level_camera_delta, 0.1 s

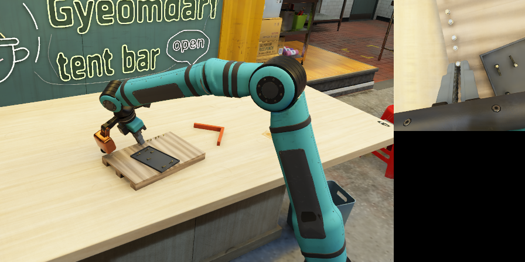R -165 677 1167, 31 90 31, 69 1 -72, 6. Base. Camera 725, 3 47 88, 100 -7 0

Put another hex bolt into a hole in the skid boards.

R500502500500500500494 B500500500
